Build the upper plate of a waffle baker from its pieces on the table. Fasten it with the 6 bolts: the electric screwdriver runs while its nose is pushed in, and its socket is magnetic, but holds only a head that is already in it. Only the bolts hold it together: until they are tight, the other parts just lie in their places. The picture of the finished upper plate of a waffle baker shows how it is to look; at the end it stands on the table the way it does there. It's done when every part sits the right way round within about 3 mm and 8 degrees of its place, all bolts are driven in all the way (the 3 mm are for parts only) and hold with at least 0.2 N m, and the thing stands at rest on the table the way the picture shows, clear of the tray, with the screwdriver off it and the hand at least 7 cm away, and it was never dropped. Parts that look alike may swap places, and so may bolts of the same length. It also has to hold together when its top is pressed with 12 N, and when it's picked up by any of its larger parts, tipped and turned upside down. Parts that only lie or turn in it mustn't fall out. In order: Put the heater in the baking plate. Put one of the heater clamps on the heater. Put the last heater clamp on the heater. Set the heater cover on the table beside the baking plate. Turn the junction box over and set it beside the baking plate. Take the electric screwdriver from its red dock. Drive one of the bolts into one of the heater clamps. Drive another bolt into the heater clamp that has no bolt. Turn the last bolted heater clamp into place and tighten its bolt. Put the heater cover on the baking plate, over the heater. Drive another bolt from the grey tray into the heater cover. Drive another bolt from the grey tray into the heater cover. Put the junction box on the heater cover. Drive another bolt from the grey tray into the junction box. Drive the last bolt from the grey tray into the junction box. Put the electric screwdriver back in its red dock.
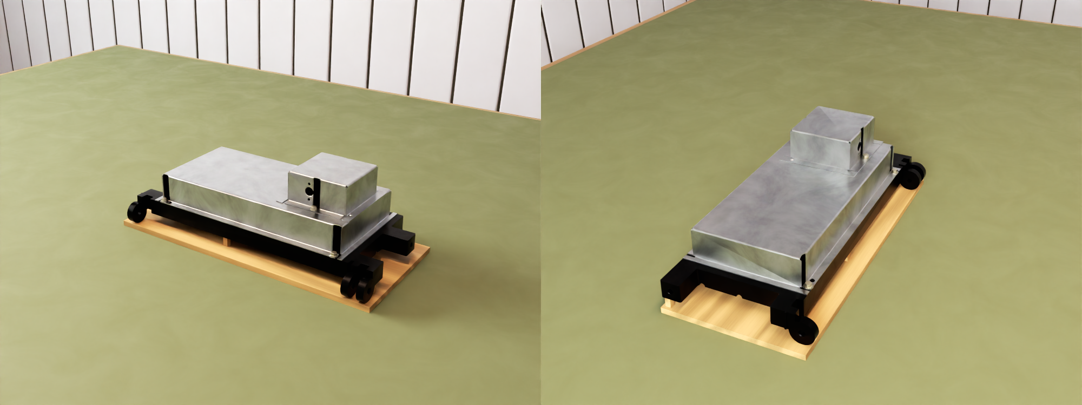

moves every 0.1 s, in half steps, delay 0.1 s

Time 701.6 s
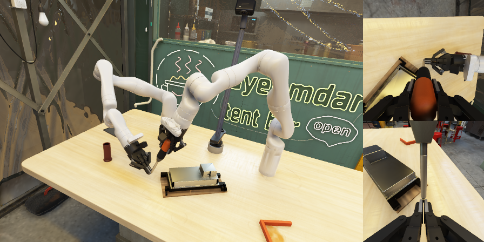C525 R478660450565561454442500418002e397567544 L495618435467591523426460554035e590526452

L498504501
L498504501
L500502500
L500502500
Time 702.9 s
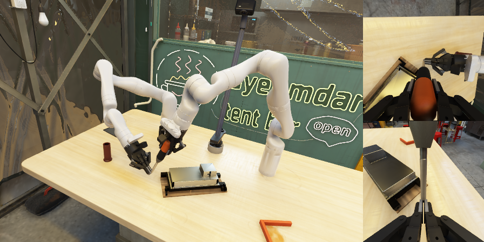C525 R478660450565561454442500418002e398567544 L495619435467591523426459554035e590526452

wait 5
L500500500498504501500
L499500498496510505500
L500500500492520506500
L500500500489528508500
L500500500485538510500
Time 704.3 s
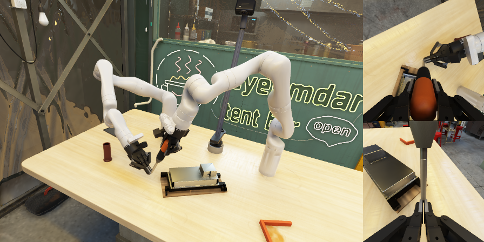C525 R478660450565561454442500418002e398567544 L494619436467591524458463583035e592527448

L497498499481550512500
L500500500482550514500
L500500500481550515500
L500500500481550515500
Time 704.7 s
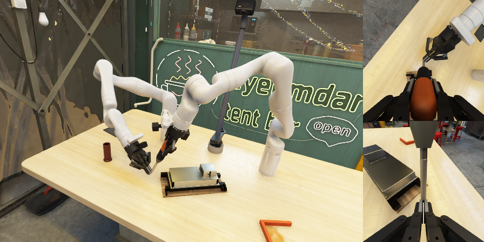C525 R478660450565561454442500418002e398567544 L494619436467591524495473596035e593528445

L500500500482550514500
L499500498482552514500
L499500498481552515500
L498500501481546512500
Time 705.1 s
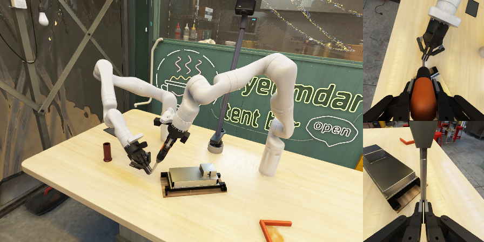C525 R478660450565561454442500418002e398567544 L494619436466591524528486595035e595529442

L500500500486540512500
L500500500489532510500
L500500500492522506500
L498500501495512503500
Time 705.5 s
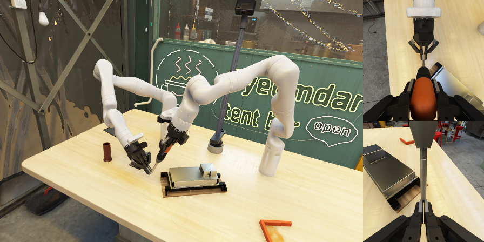C525 R478660450565561454442500418002e398567544 L495619437466591524560502580035e596530439

hold
hold
hold
hold
hold
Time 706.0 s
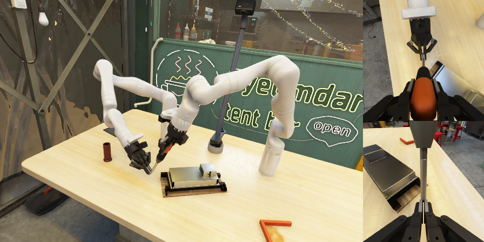C525 R478660450565561454442500418002e398567544 L495619437466591524565504576035e596530439

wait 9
R500500500500500500514
R500500500500500500506
hold
hold
hold
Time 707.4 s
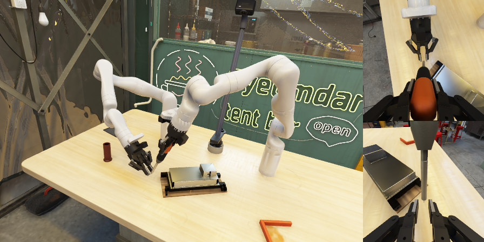C525 R478660449565561454442500418012e398567544 L494620437466591523565504576035e596530439

hold
hold
L502492499
L504488498
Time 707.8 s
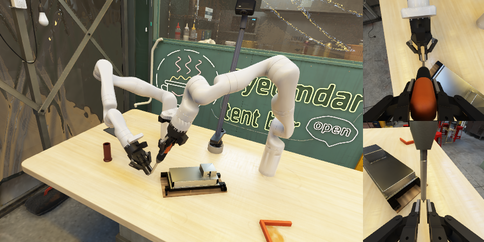C525 R478660450565561454442500418012e398567544 L494619437466591523565504576035e596530439

L507482496
R498500501 L511480499500502500500
R493496504 L521476505497506499500
R489492508 L533476516492512497500
